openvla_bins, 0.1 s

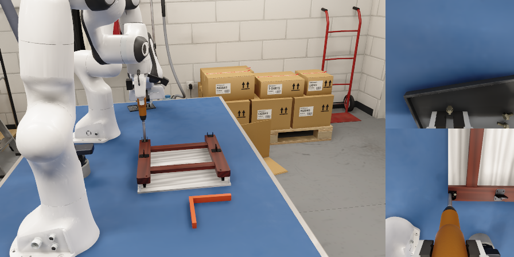R -196 -112 1310, 3 92 39, 12 39 -91, 35. L -257 -135 1935, 3 92 38, -99 9 -13, 8. Camera 618, -3 -92 -38

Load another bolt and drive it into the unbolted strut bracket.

128 128 128 128 128 128 0 128 128 128 128 128 128 9
